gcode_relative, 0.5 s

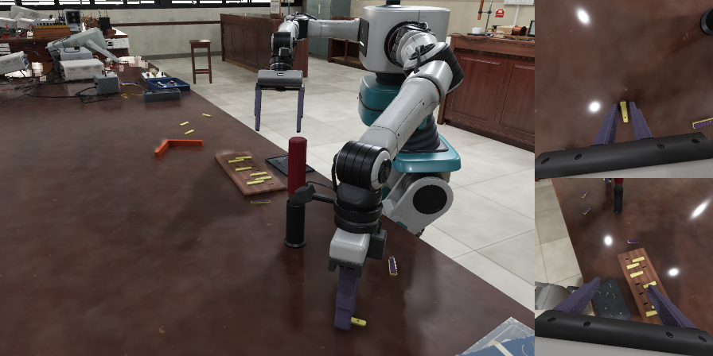R 389 184 136, 0 50 -86, 100 0 0, 109. L 227 809 13, 2 3 -100, -26 -96 -4, 27. Base. Camera 296 1345 489, 10 -91 -40, -99 -11 0

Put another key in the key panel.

T2 G91 G1 X0.9 Y0.2 Z-0.1 A0.0 B0.0 C0.0 S2.0
